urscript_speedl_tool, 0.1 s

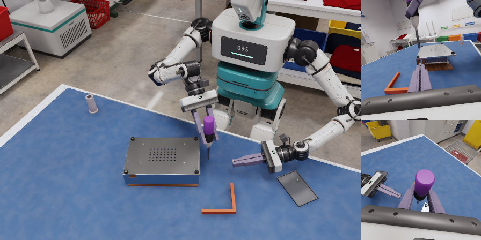R 66 832 749, 25 71 -66, -94 1 -34, 36. L 172 1002 770, -99 15 -8, -8 0 100, 2. Base. Camera 1111, -3 70 72, 100 5 0

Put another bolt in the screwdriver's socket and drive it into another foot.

speedl(in_tool([0.057, -0.201, 0.039, 0.00, 0.00, 0.00]), a=5) # right
rq_move(254) # right
speedl(in_tool([0.000, 0.000, 0.000, 0.00, 0.00, 0.00]), a=5) # left
rq_move(255) # left
set_base([0.000, 0.000, 0.00])
